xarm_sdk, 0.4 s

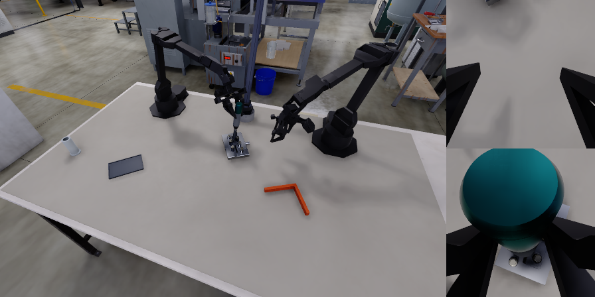R 221 19 172, 37 49 -79, 81 -59 1, 31. L 238 192 113, 1 -32 -95, -100 0 -1, 66. Camera 967 231 738, -66 -25 -71, -34 94 -2
right.set_servo_cartesian([220.9, 18.6, 172.0, 179.1, -38.0, 54.3])
right.set_gripper_position(394)
left.set_servo_cartesian([238.1, 192.4, 113.4, -179.6, -18.4, -89.9])
left.set_gripper_position(850)

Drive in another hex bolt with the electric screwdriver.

right.set_servo_cartesian([220.7, 16.8, 178.1, 179.4, -38.3, 53.7])
right.set_gripper_position(332)
